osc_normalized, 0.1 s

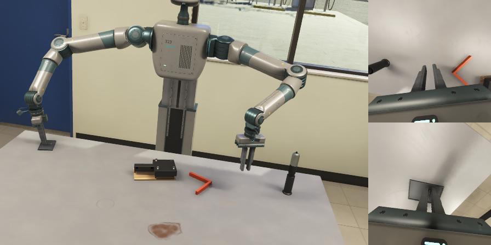R 359 -667 17, -6 17 -98, -95 -33 0, 11. L 538 424 149, 0 0 -100, 38 -92 0, 21. Camera 2166 275 1020, -92 -9 -39, -14 99 10

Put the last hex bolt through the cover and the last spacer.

[0.005, 0.012, 0.037, 0.003, 0.003, 0.000, 1.00, 0.000, 0.000, 0.000, 0.000, 0.000, 0.000, 0.68]
